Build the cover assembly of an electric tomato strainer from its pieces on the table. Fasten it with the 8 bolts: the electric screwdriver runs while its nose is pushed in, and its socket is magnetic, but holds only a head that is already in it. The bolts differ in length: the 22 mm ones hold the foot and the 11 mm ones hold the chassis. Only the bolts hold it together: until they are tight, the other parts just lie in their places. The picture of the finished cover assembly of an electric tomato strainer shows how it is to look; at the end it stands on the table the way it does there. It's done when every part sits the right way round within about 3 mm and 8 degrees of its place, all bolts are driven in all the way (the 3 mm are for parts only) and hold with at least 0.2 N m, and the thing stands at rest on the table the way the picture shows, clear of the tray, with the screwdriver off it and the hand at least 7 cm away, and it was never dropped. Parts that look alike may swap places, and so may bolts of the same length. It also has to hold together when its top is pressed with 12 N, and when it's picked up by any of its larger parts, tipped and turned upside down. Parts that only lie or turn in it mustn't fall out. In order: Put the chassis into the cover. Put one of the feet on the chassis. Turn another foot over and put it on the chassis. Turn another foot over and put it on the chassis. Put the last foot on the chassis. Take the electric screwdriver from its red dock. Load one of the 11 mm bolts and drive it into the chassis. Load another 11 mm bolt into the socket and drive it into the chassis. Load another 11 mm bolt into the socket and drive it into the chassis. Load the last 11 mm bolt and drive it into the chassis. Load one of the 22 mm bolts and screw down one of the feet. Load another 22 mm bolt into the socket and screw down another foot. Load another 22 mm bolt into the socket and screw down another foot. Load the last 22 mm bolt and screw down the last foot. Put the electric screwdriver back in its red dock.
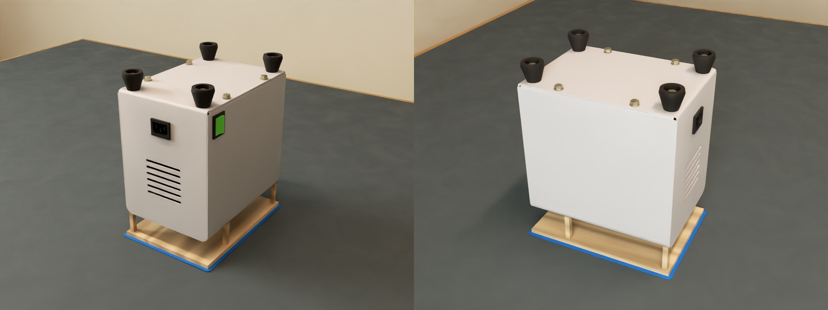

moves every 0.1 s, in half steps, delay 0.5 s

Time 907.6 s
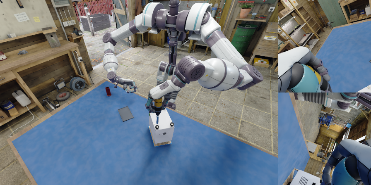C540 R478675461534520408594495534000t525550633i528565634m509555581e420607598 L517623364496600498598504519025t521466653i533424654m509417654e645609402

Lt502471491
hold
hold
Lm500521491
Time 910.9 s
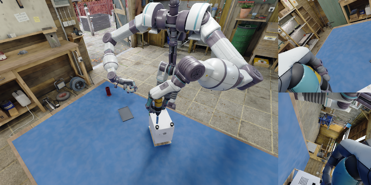C540 R478675461534520408594495534000t525550633i528565634m509555581e420607598 L517623364496600498598504519025t522466653i533424654m508417654e645609402

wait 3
Li498508498
Lt501471490
hold
Li498508497
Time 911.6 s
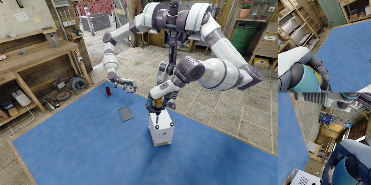C540 R478675461534520408594495534000t525550633i528565634m509555581e420607598 L517623364496600498598504519025t522466653i534424654m509417654e645609402

Lt500472491
hold
Li498507498
hold
Lt501471490i499508497
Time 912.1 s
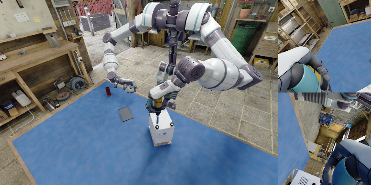C540 R478675461534520408594495534000t525550633i528565634m509555581e420607598 L517623364496600498598504519025t522466653i534424654m509417654e645609402

hold
hold
hold
Lt501470490
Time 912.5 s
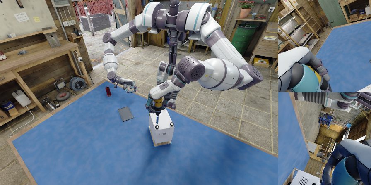C540 R478675461534520408594495534000t525550633i528565634m509555581e420607598 L517623364496600498598504519025t522466653i533424654m509417654e645609402

hold
Lm499522490
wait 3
Lt501469489
hold
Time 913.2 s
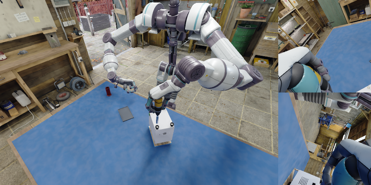C540 R478675461534520408594495534000t525550633i528565634m509555581e420607598 L517623364496600498598504519025t522466653i534424654m509417654e645609402

hold
Li498509497
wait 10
R491496510500502500500 L491500514500504500500
R477488520500506500500 L479504533500510500500
R460484534500512500500 L462508555500518500500
R450480547500514500500 L448510572500524500500
R444478552500516500500 L439512580500526500500
R443476549498518499500 L434510582500526500500
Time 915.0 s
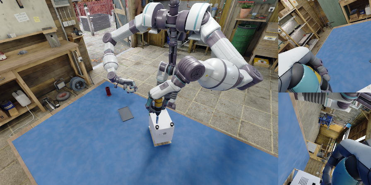C540 R478675461534520408594495534000t525550633i528565634m509555581e420607598 L517624364496600498598504519025t522466653i534424654m508417654e645610402

R441478549498518499500 L434510582500528500500
R434478551500516500500 L436512583500528500500
R431478552500516500500 L438512583500526500500
R435478553498518499500 L438510585500526500500
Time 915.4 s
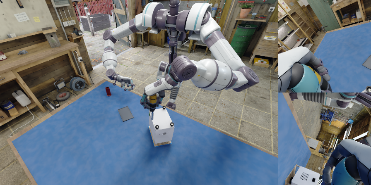C540 R470672468527520406596495527000t525550633i528565634m509555581e420602607 L510626375496600499600504507025t522466653i534424654m508417654e640613402

R437478554498518499500 L436512583501528498500
R436476556500516500500 L435514580503528499500
R435472553500516500500 L438514579502528501500
R436474549498518499500 L439512580500526500500
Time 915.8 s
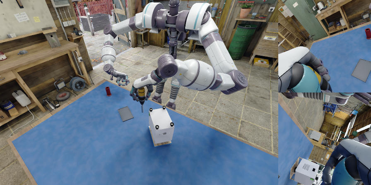C540 R456667478515520403599495514000t525550633i528565634m509555581e422591619 L496629392496600499599504487025t522466653i534424654m508417654e627617401

R437476547498518499500 L441510580500526500500
R438476545500518500500 L439512580500528500500
R437474547500518500500 L439512580500528500500
R438474550499518502500 L439514581502526501500
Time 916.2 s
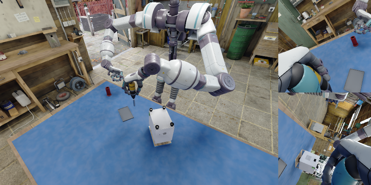C540 R442662490502520402600495501000t525550633i528565634m509555581e424579629 L482632410497600500594503467025t522466653i534424654m508417654e611621402

R436476551499518502500 L441516582502526501500
R436478551498518499500 L443514583500528500500
R436478549498518499500 L441510582499528502500
R439478548500518500500e515466517 L441512582499526502500
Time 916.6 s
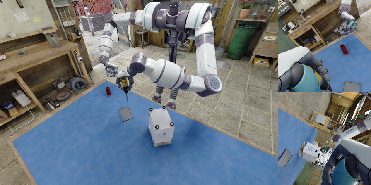C540 R428657501490520403599494488000t525550633i528565634m509555581e426567635 L469635428497600501586503448025t522466653i534424654m508417654e595624405

R439478548500518500500 L441516582500526500500
R437476547499518502500 L441512582500526500500
R438482550500516500500 L441516582500526500500
R436478549500518500500 L438508579500528500500
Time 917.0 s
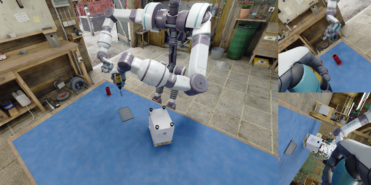C540 R412651513475520405596494474000t525550633i528565634m509555581e429554640 L455639448498600502571503430025t522466653i534424654m508417654e573625412

R438474550500518500500 L436504576499528502500
R440476550499518502500 L439510580502526501500e419488546
R440476550499518502500e513478511 L443512583502526501500e420468534
R440478550500518500500 L440514584499526502500e419438523
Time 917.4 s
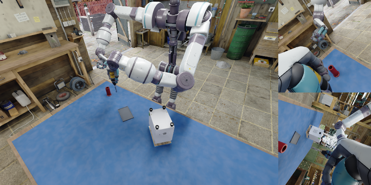C540 R398646523463520409592495462000t525550633i528565634m509555581e432547643 L442643465499600503556503417025t522466653i534424654m508417654e556624421

R442476545497516501500 L440512578499526502500e421420524
R452484539500516500500 L447522569500522500500e427430532
R459488529500514500500 L464532547500514500500e453454523
R469486520500510500500 L481530519e480470504
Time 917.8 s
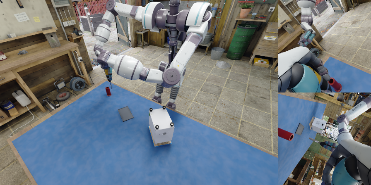C540 R385641533453520414587495452000t525550633i528565634m509555581e434541645 L430645480500600503540503409025t522466653i534424654m508417654e542621429

R484492510 L496522499501502503500
R495496503 L502508494e504496493
L503498497
hold
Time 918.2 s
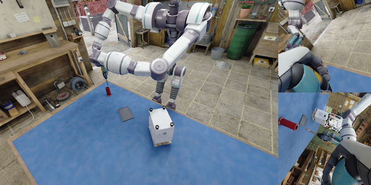C540 R372637544442520421580495440000t525550633i528565634m509555581e437537647 L417651499501600503521503402025t522466653i534424654m508417654e522605436

Li498508498
hold
hold
Lt500470490
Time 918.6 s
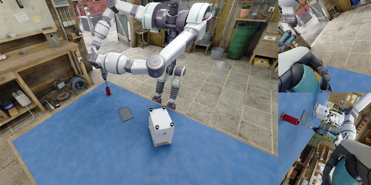C540 R368635546440520422578495438000t525550633i528565634m509555581e437537647 L416655500500600503519503402025t522466653i534424654m508417654e522603436

hold
Lt500471490
Li498507497
Lt500472491
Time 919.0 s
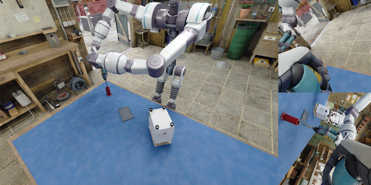C540 R368636546440520423578495438000t525550633i528565634m509555581e437537647 L416655500500600503519503402025t522466653i533424654m508417654e522603436

Li498507498m500521491
hold
Lt500470490i499508498m499522490
hold
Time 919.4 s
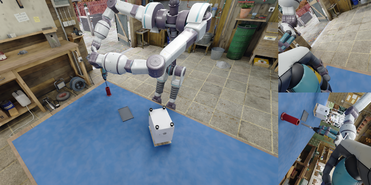C540 R368635546440520423578495438000t525550633i528565634m509555581e437537647 L416655500500600503519503402025t522466653i533424654m508417654e522603436

Lt501471490m499521490
Lt501472491i498507498
Lm500521491
Li498506498
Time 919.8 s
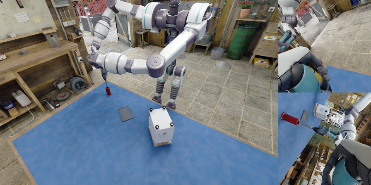C540 R368635546440520423578495438000t525550633i528565634m509555581e437537647 L416655500500600503519503402025t521466653i533424654m509417654e522603436

Lm499520492
Lt501472491i499506498m498519492
Lt501473491
Lm498520491
